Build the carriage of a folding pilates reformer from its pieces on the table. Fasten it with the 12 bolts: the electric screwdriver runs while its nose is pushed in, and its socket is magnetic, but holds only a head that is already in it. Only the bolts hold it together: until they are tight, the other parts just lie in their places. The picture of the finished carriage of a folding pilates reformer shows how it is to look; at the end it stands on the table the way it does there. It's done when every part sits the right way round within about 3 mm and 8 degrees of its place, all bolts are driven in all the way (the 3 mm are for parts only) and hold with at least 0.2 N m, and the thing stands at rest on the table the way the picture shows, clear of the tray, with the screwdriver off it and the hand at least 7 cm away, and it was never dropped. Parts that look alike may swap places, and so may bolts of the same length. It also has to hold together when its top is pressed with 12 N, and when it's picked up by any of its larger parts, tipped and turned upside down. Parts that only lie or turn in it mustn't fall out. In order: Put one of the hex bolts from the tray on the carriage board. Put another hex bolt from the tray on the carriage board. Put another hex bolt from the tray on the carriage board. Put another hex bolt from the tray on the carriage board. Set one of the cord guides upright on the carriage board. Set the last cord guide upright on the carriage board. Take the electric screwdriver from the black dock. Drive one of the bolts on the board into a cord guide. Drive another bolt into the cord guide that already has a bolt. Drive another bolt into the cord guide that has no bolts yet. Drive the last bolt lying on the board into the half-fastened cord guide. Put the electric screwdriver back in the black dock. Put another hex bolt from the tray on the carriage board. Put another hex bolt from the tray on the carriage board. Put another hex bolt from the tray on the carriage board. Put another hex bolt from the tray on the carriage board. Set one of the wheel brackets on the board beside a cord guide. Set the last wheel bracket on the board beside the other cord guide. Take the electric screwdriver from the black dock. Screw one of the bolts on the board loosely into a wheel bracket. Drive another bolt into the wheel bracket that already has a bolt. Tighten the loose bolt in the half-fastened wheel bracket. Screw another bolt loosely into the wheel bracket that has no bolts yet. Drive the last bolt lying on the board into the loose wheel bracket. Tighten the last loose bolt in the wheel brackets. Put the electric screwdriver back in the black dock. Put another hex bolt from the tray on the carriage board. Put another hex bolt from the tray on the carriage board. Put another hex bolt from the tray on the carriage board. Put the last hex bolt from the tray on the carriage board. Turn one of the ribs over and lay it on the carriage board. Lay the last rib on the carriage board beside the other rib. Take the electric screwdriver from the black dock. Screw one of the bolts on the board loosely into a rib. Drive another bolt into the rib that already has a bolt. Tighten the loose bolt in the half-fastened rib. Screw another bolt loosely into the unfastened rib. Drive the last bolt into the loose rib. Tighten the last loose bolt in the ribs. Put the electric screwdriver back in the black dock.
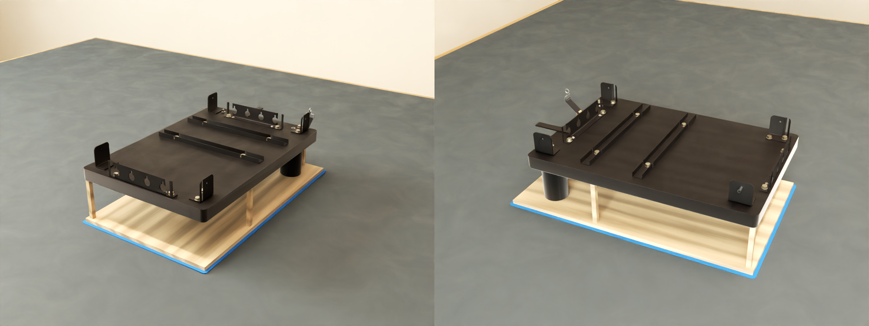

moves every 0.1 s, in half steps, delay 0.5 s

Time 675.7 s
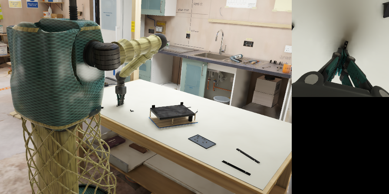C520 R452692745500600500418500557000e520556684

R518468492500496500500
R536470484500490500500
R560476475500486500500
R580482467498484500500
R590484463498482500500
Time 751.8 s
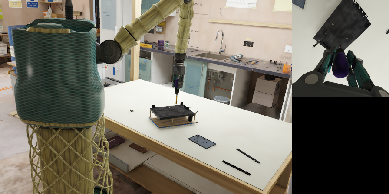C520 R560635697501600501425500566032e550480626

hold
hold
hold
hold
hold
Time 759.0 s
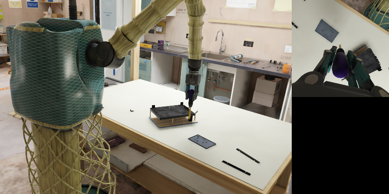C520 R572632631501600501409500541032e547473570

R453498543500448500500e512514520
R451500543500448502500
R451500541500446502500
R451498541502446502500e512514524
R451496541502446500500
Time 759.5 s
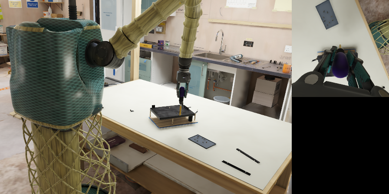C520 R558632643500600501401500490032e550476574

R451496543500446500500
R451498543500446500500
R451498543502446502500
R451498543502446502500
R451496543500446502500
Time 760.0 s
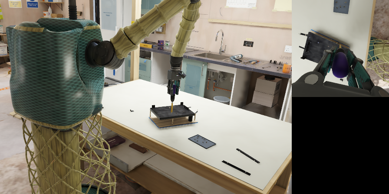C520 R545632654499600501419500442032e553479582

R453498543500446502500
R453498543500446502500
R453498541502448500500e497510548
R458500535502456500500
R464504528500464502500
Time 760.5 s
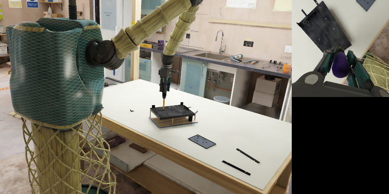C520 R532632666499600500459500409032e556484592

R478504518500476502500
R490504510502486500500
hold
hold
R498498500
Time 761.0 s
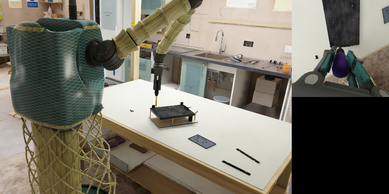C520 R520632677498600499505499400032e556487604

hold
hold
hold
hold
hold
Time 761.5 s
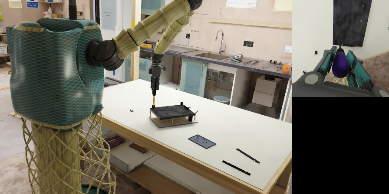C520 R518633679498600500515500401032e556488606

hold
hold
hold
hold
hold
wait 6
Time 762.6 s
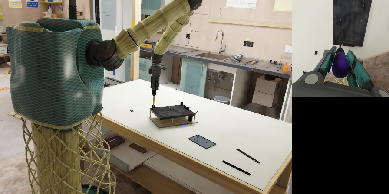C520 R518633679498600500515500401032e556488606

hold
hold
hold
hold
hold
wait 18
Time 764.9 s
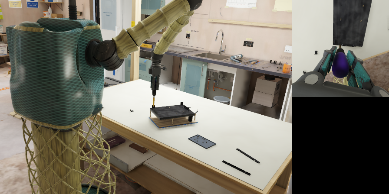C520 R518633679498600500515500401032e556488606

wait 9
R498500500
R498506498498500500500
R500512498
R500518498
R498518496
R498514498
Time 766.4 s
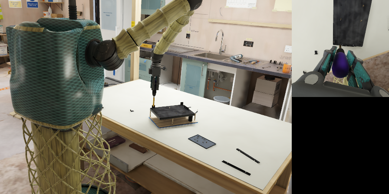C520 R518634679498600500515500401032e556488606

R498506500
hold
hold
hold
R500498500
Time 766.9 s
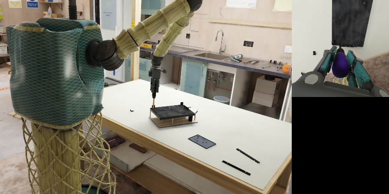C520 R518638679498600499515499401032e557490610

hold
hold
hold
hold
hold
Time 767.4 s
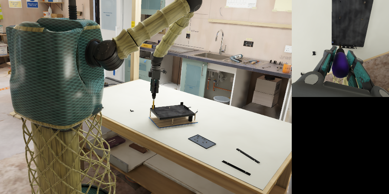C520 R518639679498600499515499401032e557491610

hold
hold
hold
R500498500
R502500498
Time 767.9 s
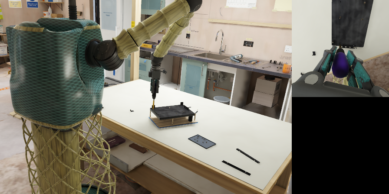C520 R518639679498600499515499401032e557491610

hold
R500500500
hold
R500500502
R498500502
